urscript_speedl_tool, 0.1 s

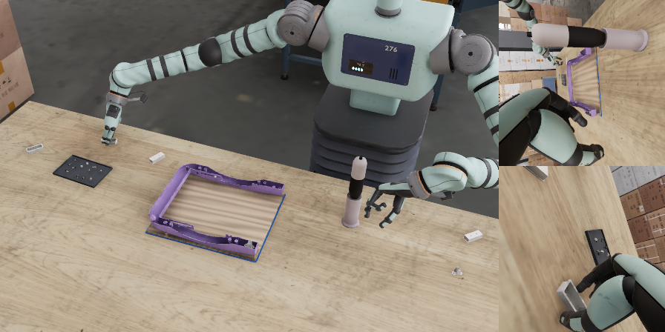R -439 1117 1462, -30 95 4, -13 0 -99, 18, tips 13 18 104, 13 60 105, 5 36 62. L 299 959 954, -46 77 -44, 68 -1 -73, 17, tips 13 -18 105, 13 -61 105, 5 -36 62. Base. Camera 1132, 0 64 77, 100 -1 0

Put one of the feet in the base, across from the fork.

speedl(in_tool([0.000, 0.000, 0.000, 0.00, 0.00, 0.00]), a=5) # right
rq_move(213) # right
set_thumb([-0.001, 0.052, 0.000]) # right
set_index([0.000, -0.029, 0.000]) # right
set_middle([0.000, 0.000, 0.000]) # right
speedl(in_tool([0.000, 0.000, 0.000, 0.00, 0.00, 0.00]), a=5) # left
rq_move(199) # left
set_thumb([0.000, 0.000, 0.000]) # left
set_index([0.000, 0.000, 0.000]) # left
set_middle([0.000, 0.000, 0.000]) # left
set_base([0.000, 0.000, 0.00])
